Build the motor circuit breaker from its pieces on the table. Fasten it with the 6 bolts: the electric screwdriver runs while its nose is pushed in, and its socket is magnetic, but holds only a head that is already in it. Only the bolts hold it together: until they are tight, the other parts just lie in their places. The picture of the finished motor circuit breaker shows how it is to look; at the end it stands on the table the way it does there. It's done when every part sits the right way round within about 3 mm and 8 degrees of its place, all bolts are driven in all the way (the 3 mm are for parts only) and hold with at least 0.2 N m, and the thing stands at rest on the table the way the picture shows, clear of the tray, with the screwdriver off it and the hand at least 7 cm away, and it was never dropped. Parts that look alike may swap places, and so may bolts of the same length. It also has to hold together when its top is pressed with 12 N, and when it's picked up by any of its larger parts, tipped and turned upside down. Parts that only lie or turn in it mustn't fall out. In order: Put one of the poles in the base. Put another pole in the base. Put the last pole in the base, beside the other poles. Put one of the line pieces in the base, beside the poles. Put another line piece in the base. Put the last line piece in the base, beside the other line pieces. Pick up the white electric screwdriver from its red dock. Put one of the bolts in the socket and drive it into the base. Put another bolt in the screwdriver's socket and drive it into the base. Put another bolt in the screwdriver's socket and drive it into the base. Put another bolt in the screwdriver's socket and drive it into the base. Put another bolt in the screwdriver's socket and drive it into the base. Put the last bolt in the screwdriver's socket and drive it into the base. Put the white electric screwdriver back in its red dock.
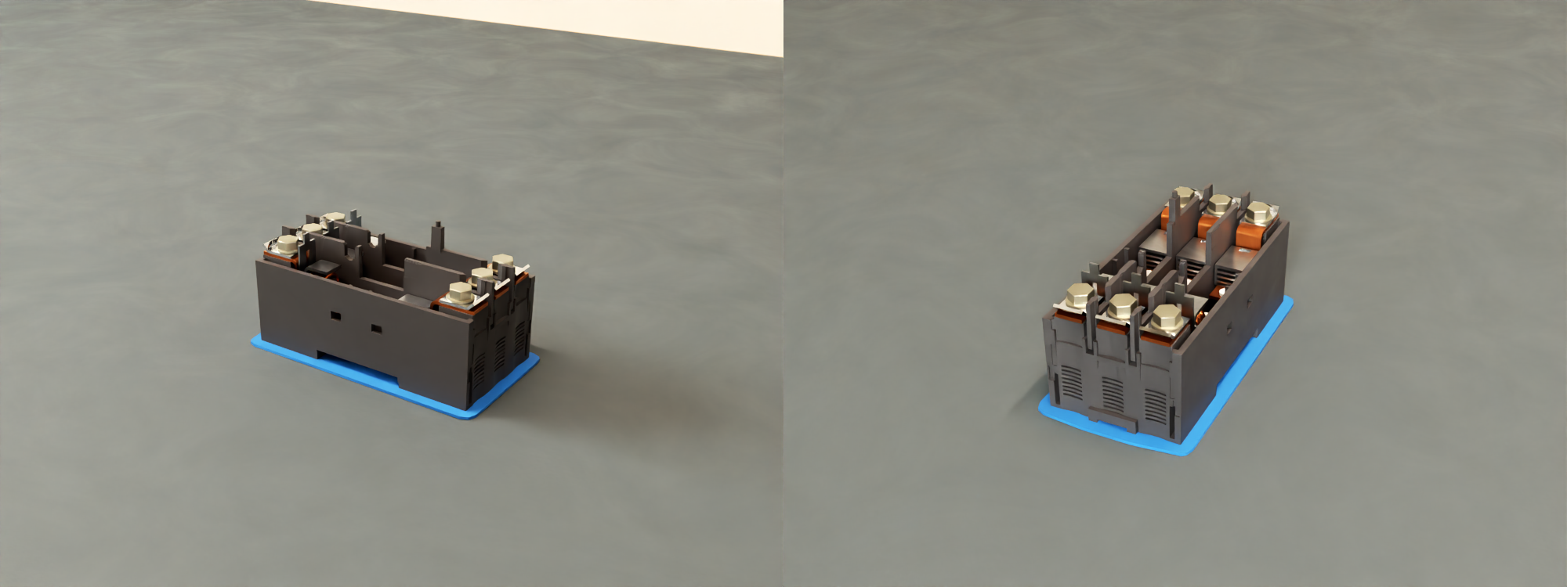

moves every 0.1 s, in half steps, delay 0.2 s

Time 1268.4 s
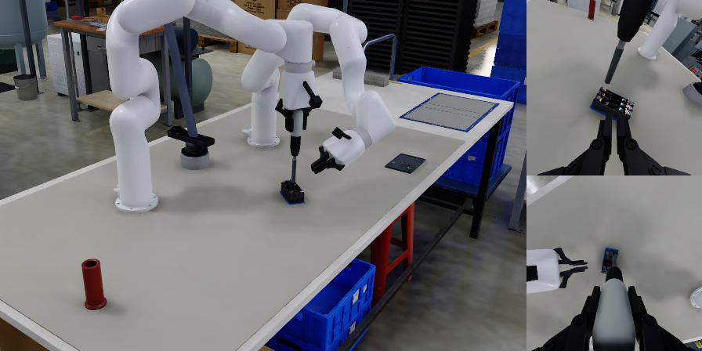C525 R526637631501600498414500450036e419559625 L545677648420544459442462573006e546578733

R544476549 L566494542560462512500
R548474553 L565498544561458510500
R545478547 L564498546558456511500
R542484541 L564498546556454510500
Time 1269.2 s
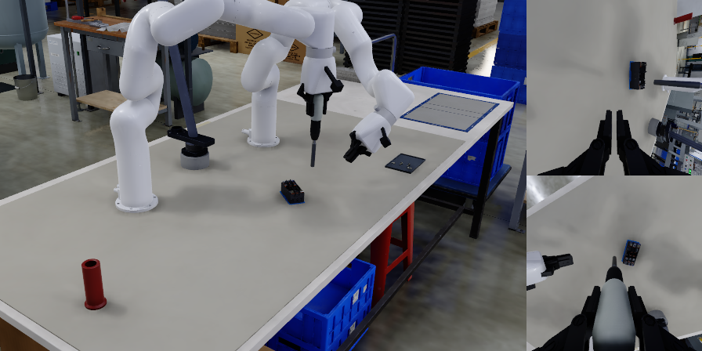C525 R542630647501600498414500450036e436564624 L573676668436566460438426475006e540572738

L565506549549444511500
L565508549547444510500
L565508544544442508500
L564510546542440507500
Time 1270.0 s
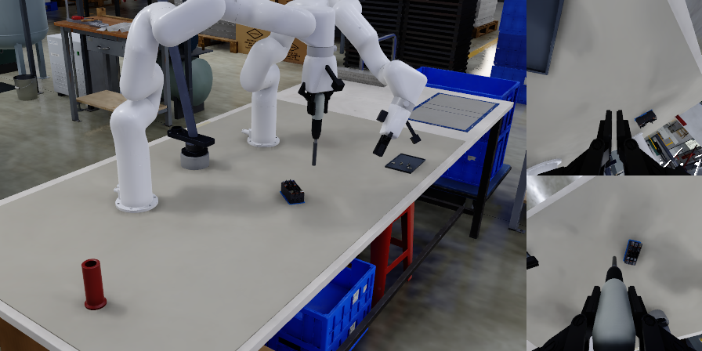C525 R542630648501600498414500450036e437564624 L601679688458584466506465406006e540572739

L561514542531436505500
L560514541529440505500
L551512537524448502500
L539510525518458501500
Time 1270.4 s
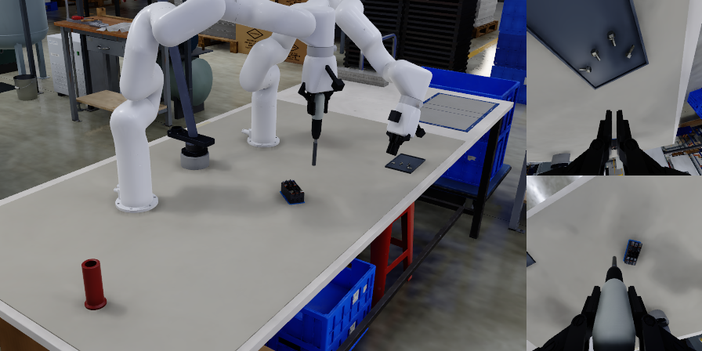C525 R542630648501600498414500450036e437564624 L615682698469590470551489415006e543573737

L528508520512470499500
L519506515507482499500
L507502504504492500500
hold
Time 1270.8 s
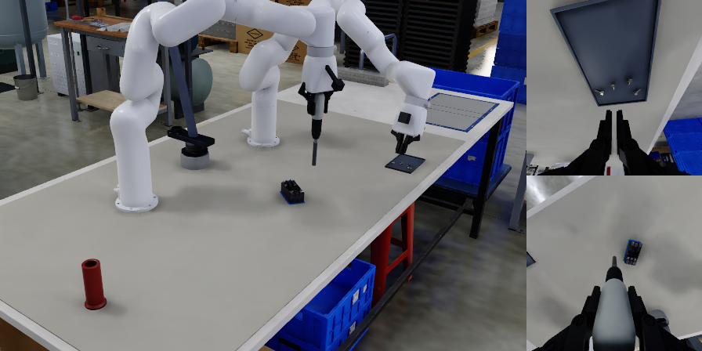C525 R542630648501600498414500450036e437564624 L623684703476594474573499432006e545575736

L500500500
hold
hold
hold
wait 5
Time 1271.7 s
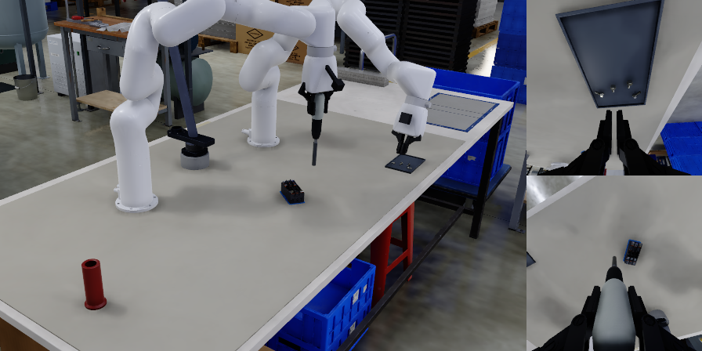C525 R542630648501600498414500450036e437564624 L624684704477594475574500433006e545576735

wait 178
L500502500
L500510500
L498518499
L497528501
L499532502
L499532502
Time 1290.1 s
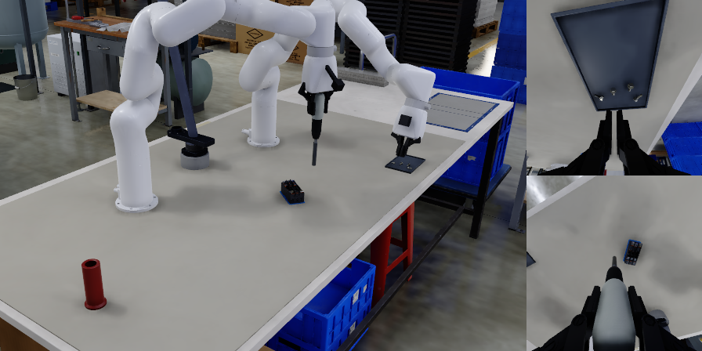C525 R542630648501600498414500450036e437564624 L624687703477594475574500433006e546576735

L500524500
L500516500
L499512502
hold
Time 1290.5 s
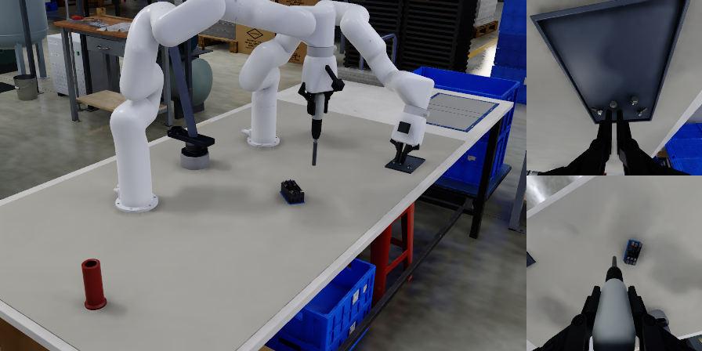C525 R542630648501600498414500450036e437564624 L624693704477594475574501433006e548579734

L500502500
hold
L500500500500500500494
hold
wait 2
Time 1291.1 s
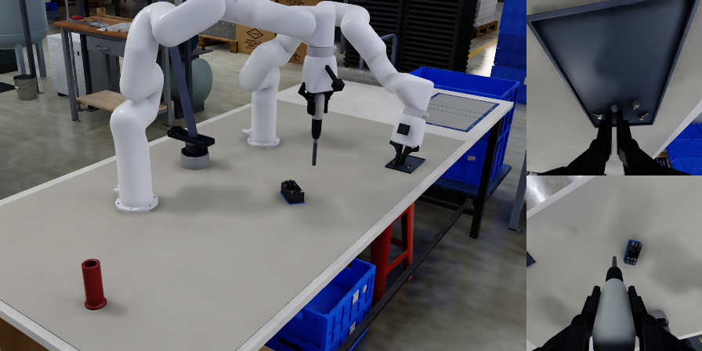C525 R542630648501600498414500450036e437564624 L623694704477594475574500433006e548579733

hold
hold
hold
hold
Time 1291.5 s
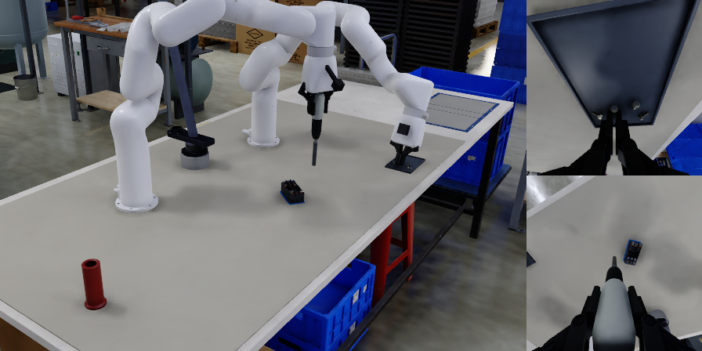C525 R542630648501600498414500450036e437564624 L623694704477594475574500433003e548579733

hold
L500496500
L500490500
L500478500
L500472500
L501466498
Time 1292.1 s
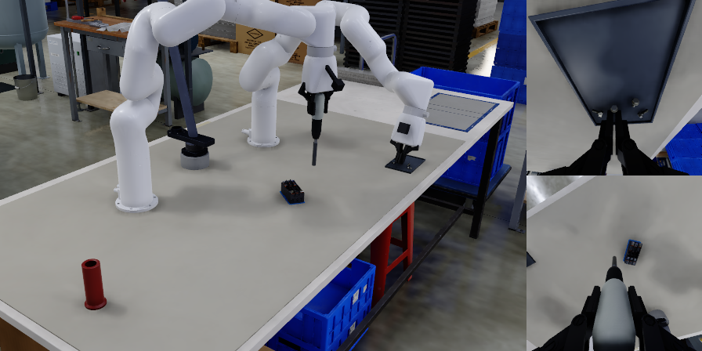C525 R542630648501600498414500450036e437564624 L623693704477594475574500433003e548579734

L500468500
L501472498
L498486499
L499494497
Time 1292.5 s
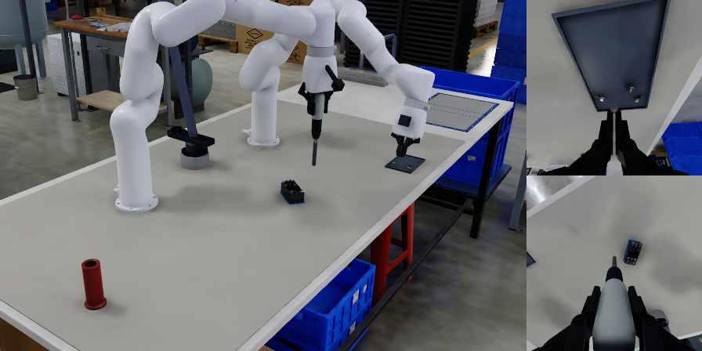C525 R542630648501600498414500450036e437564624 L624686704477594475574500433003e545576735

hold
hold
hold
hold
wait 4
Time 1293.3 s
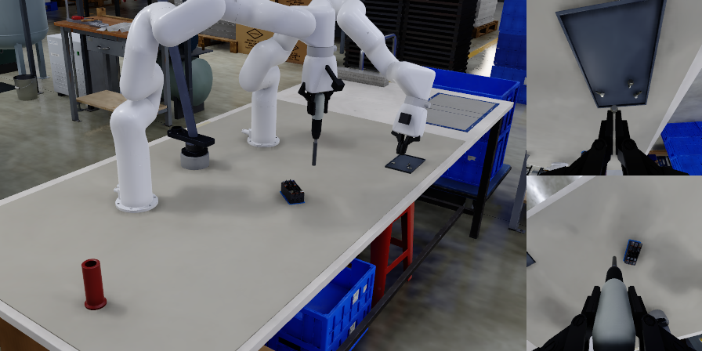C525 R542630648501600498414500450036e437564624 L623685704477594475574500433003e545576735

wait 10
L500500500498502499500
L495498497496506498500
L489496492496514500500
L481494485492524498500
L472496480488536496500
L461494475482546495500
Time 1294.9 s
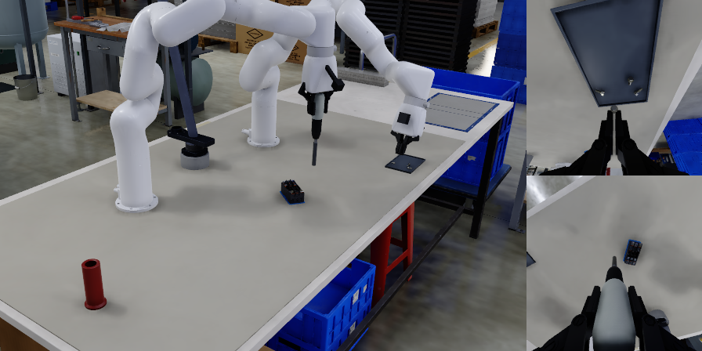C525 R542630648501600498414500450036e437564624 L622684703476594474571498429003e544575736

L452492467478556495500
L451492464474560493500
L448494462473562492500
L448494462471562491500e488492501
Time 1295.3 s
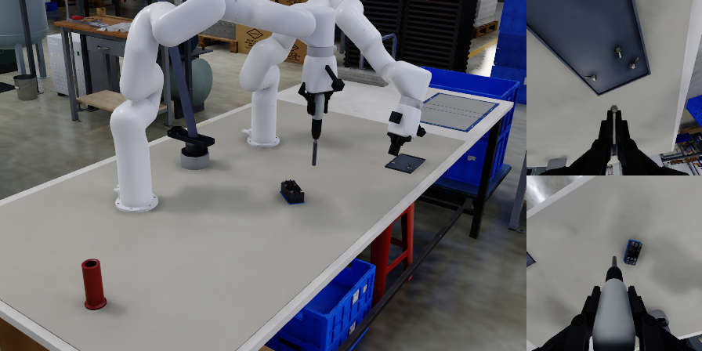C525 R542630648501600498414500450036e437564624 L614683697471591471544486411003e542573737

L448492462471562491500
L448494462471562491500
L451494464468560492500
L448496465466560491500
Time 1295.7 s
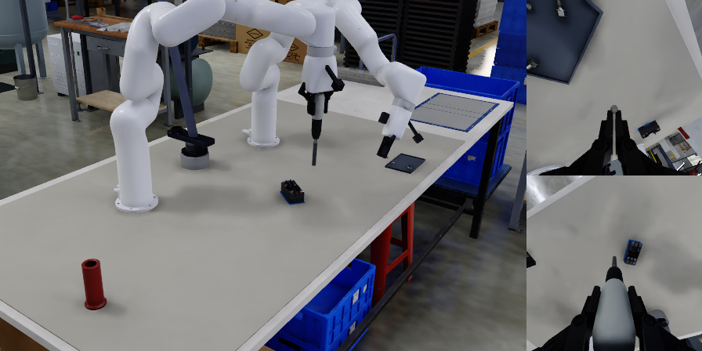C525 R542630648501600498414500450036e437564624 L602681689462587468497465406003e540571738

L449494463465558490500
L447496464463560489500
L447500467463558489500
L448500465460556490500
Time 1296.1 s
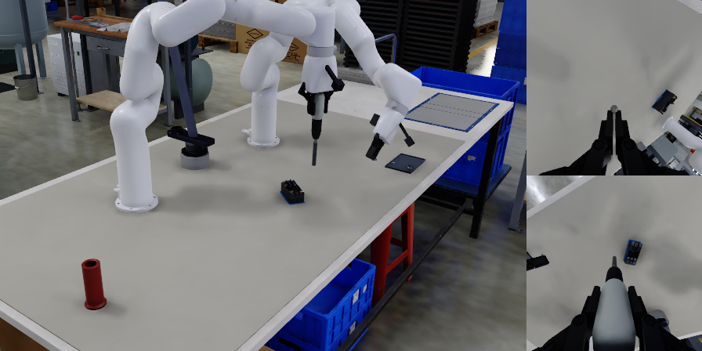C525 R542630648501600498414500450036e437564624 L591680681454582466455446429003e539570739

L445504463460556490500
L447506464460554490500
L448504461457554488500
L447502460455554487500
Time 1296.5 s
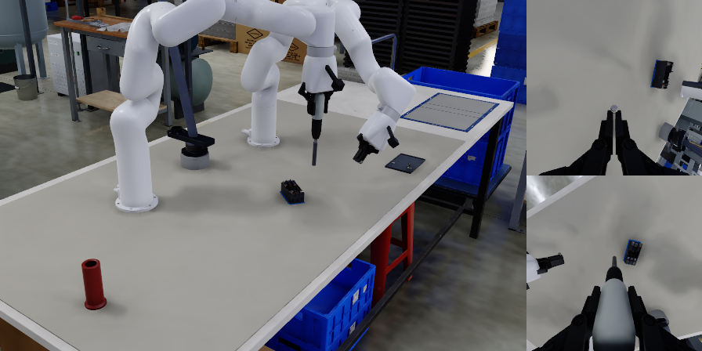C525 R542630648501600498414500450036e437564624 L580680674445576465428436472003e539570739

L444504461454552489500
L444504461454550489500
L444506461452550488500
L447506460450548487500
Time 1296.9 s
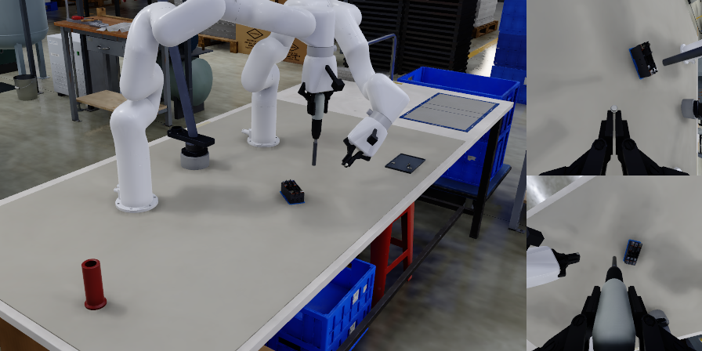C525 R542630648501600498414500450036e437564624 L568681665438570464422443524003e540571738

L446508462451546489500
L448510465453542490500
L455510466454540489500
L461508472460534490500
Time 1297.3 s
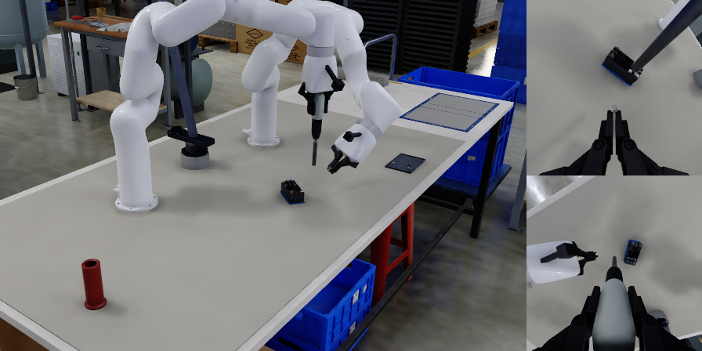C525 R542630648501600498414500450036e437564624 L556682657431563464434466567003e542574736

L470506475468526492500
L477506483478518495500
L486504492488510498500
L495502497494504499500
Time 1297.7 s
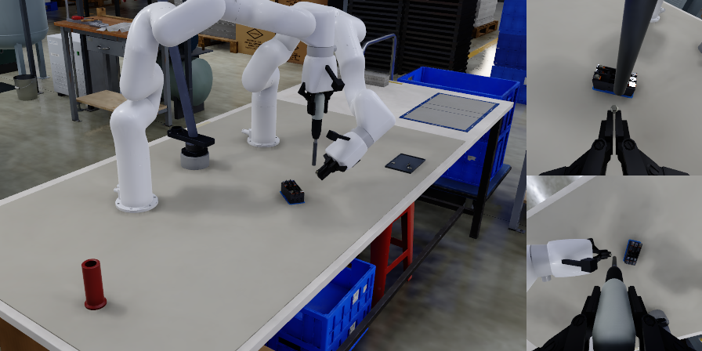C525 R542630648501600498414500450036e437564624 L548684650426557465454494588003e545577734

hold
L500500500
hold
hold
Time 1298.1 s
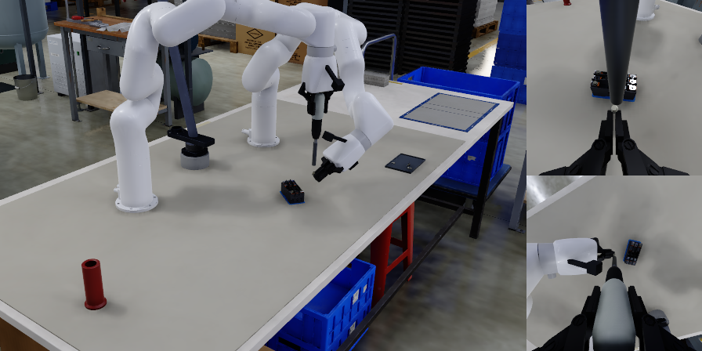C525 R542630648501600498414500450036e437564624 L546685649425556465458500591003e546577733

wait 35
R502500501
R500502500
R500506500500504500500
R501508498
R501508498500504500500
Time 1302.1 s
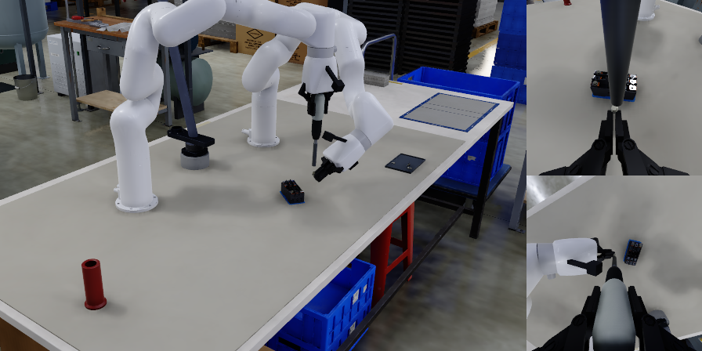C525 R542631648501600498413500450036e437564624 L546685649425556465458500591003e546577733

R498510499500504500500
R498508499500504500500
R501508498500504500500
R501506498499504497500
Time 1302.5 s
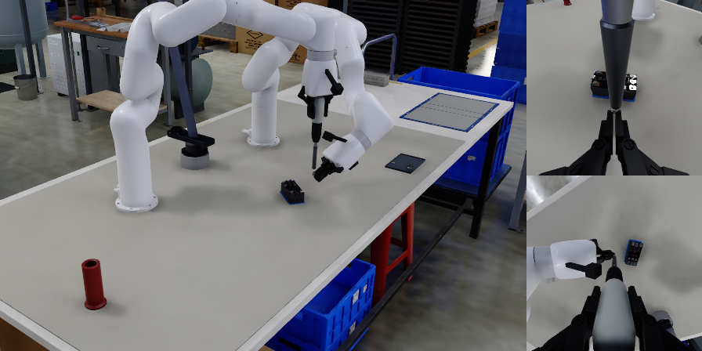C525 R542633648501600498412500453036e437564624 L546685649425556465458500591003e546577733

R498508499500504500500
R500504500500502500500
hold
R500502500
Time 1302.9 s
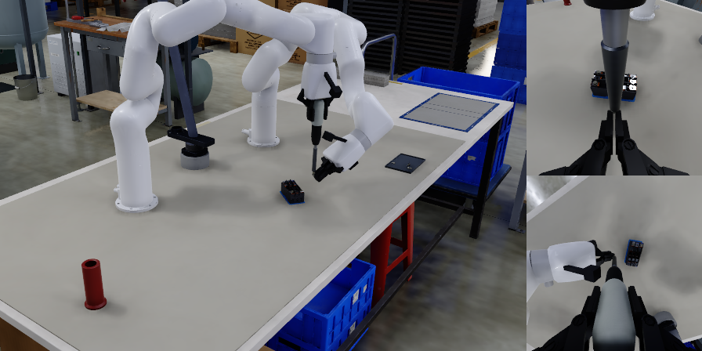C525 R542635647502600498411500455036e437564624 L546685649425556465458500591003e546577733

hold
R498502499
L500498500
R500500500
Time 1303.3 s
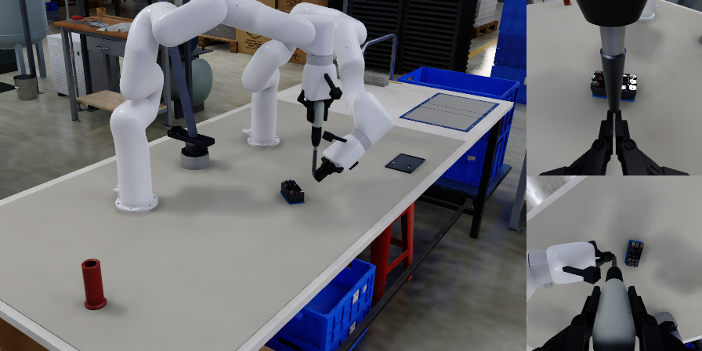C525 R542636647502600498410500455036e437564624 L546685649425556465458500591003e546577733

R500498500 L500498500
hold
hold
hold
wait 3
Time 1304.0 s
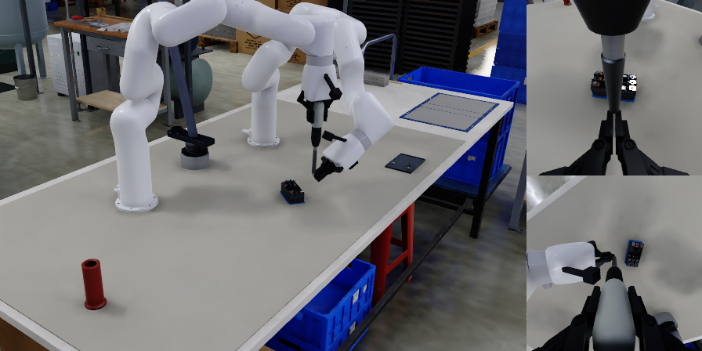C525 R542636647502600498410500455036e437564624 L546685649425556465458500591003e546577733

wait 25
L500500500500500500514
L500500500500500500507
hold
hold
hold
hold
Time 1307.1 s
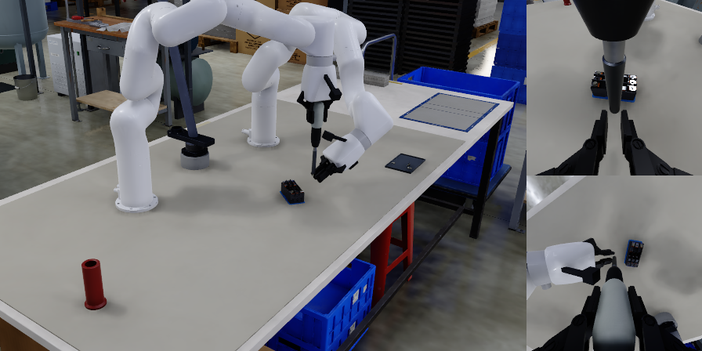C525 R542637647501600498410500455036e437564624 L546685649425556465458500591017e545577733

hold
R500496500
R500492500
R497490496
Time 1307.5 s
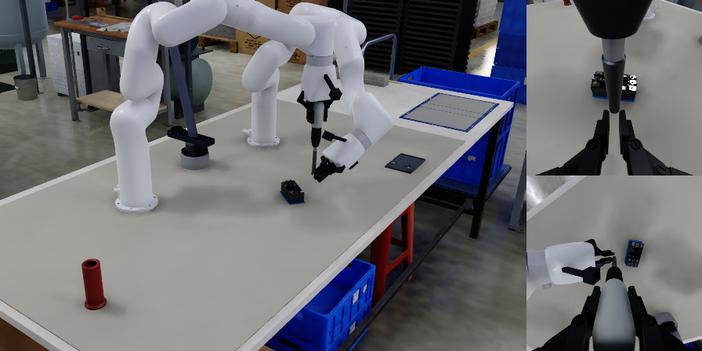C525 R542636647502600498410500455036e437564624 L546685649425556465458500591013e545577733

R491490488
R481492476
R472492467
R466494461 L498500499499500502500
